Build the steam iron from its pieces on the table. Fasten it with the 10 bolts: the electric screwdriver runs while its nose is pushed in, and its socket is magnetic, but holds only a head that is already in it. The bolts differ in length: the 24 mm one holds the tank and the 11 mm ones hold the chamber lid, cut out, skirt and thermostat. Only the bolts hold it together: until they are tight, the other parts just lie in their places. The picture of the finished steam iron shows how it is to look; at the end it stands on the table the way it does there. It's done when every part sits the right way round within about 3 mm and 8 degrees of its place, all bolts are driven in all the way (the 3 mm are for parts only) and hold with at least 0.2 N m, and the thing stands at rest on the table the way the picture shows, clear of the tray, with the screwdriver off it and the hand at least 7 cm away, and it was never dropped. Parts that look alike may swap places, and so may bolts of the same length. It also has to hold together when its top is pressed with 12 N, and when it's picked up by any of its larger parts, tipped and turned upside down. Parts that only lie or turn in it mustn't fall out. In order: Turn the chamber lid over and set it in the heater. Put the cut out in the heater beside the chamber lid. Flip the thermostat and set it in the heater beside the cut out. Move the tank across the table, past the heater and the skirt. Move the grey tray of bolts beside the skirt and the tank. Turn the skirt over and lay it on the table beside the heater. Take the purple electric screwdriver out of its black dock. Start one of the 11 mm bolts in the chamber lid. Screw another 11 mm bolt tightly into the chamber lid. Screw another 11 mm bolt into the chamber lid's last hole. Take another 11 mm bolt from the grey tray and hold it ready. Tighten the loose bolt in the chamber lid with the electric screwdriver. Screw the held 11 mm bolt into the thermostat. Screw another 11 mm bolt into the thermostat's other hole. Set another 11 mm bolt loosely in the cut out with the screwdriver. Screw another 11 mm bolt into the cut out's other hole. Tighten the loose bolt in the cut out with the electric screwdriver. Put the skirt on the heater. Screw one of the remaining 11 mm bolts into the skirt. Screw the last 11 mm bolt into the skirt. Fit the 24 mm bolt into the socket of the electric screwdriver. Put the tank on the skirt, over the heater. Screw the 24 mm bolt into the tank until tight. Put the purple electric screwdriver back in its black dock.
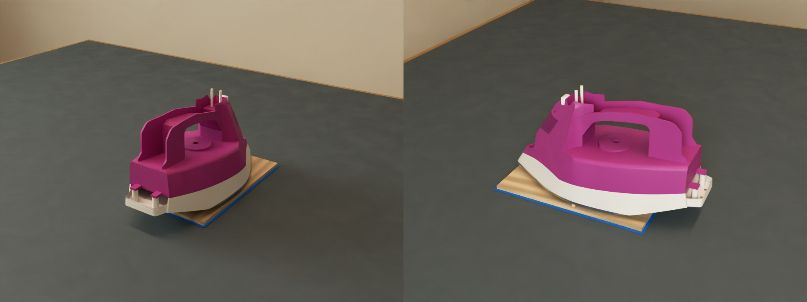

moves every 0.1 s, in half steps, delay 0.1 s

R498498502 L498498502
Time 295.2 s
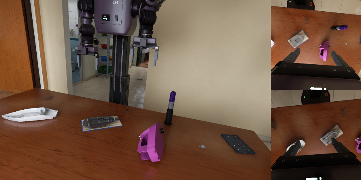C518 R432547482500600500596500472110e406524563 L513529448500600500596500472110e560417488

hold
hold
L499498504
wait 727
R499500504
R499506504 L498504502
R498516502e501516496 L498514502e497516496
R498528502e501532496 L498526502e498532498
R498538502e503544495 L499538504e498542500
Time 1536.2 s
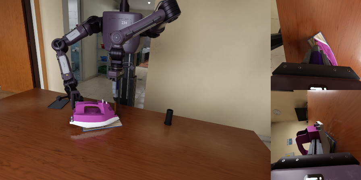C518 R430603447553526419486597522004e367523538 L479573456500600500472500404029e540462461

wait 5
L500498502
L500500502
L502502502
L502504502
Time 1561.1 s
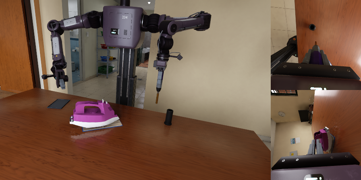C518 R399577468553526419486597522004e350492560 L543556459500600500472500404029e599467502

L584508507e518522560
Re500502498 L561506504
L539504503e505502522
Re498502502 L516498500
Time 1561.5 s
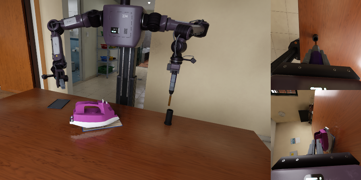C518 R399577468553526419486597522004e351491559 L560559461500600500472500404029e604476517

Le501486496
hold
L498494502
hold
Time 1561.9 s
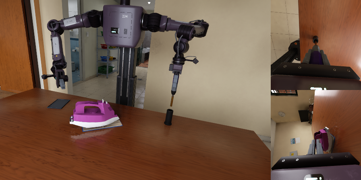C518 R399577468553526419486597522004e351491559 L562559460500600500472500404029e604474518

hold
hold
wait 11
L499504504
L499520506
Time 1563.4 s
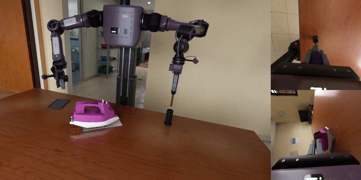C518 R399577468553526419486597522004e351491559 L562559460500600500472500404029e604474518

L501536506
L501544504
L501548504
L500550502
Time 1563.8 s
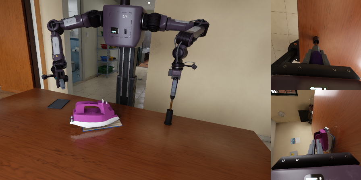C518 R399577468553526419486597522004e351491559 L562568461500600500472500404029e604474517

L500548502
L498548502
L498544502
L498536502
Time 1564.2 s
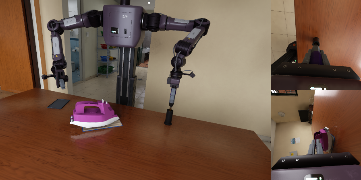C518 R399577468553526419486597522004e351491559 L562580461500600500472500404029e603472511

L501528504
L500520502
L500514502
L500510502e497506490
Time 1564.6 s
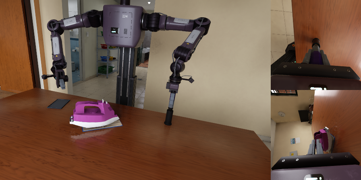C518 R399577468553526419486597522004e351491559 L562586461500600500472500404029e601472507

L500508502500500500526
L498504502
hold
L501500504
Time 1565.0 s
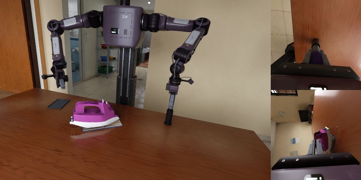C518 R399577468553526419486597522004e351491559 L562588461500600500472500404030e601473506

hold
hold
hold
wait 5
L498494502
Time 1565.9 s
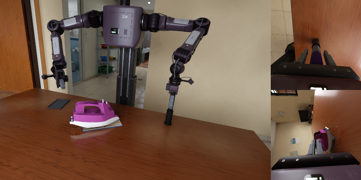C518 R399577468553526419486597522004e351491559 L562588461500600500472500404055e601473506

L498476502
L500452502
L498430502
L499420504
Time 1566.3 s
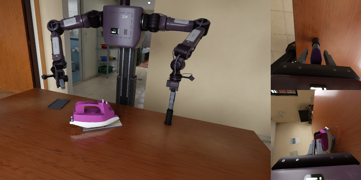C518 R399577468553526419486597522004e351491559 L562581461500600500472500404055e602473510

L500420502
L500428502
L498446502
L500468502
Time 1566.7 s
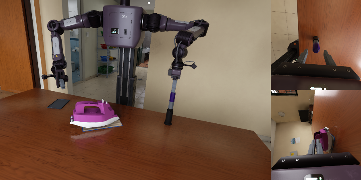C518 R399577468553526419486597522004e351491559 L562564461500600499472499404055e604474517

L500486502
L500494502
hold
hold
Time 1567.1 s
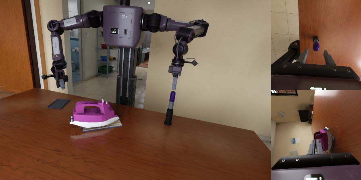C518 R399577468553526419486597522004e351491559 L562561461500600500472500404055e604474518

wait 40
R500498502500500500540
R500498502500500500540
R500498502500500500540
R500500502500500500540
R498500502500500500540
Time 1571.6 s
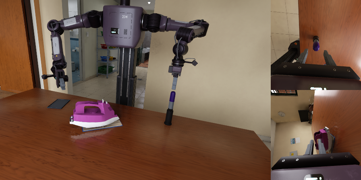C518 R399577468553526419486597522023e351491559 L562561461500600500472500404055e604474518

R500498502500500500540
R500498502500500500536
hold
hold
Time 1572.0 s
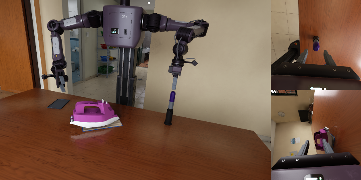C518 R399577468553526419486597522054e350491559 L562561461500600500472500404055e604474518

hold
hold
hold
hold
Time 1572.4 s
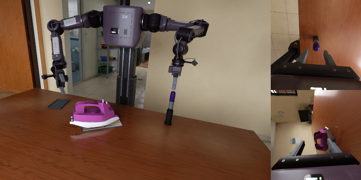C518 R399577468553526419486597522080e350491559 L562561461500600500472500404055e604474518

hold
hold
hold
hold
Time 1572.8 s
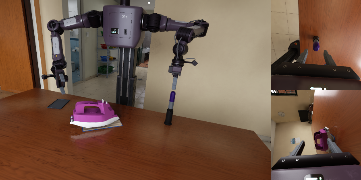C518 R399577468553526419486597522080e350491559 L562561461500600500472500404055e604474518

hold
hold
hold
hold
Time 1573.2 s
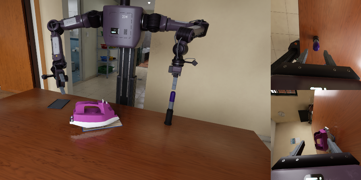C518 R399577468553526419486597522080e350491559 L562561461500600500472500404055e604474518

done
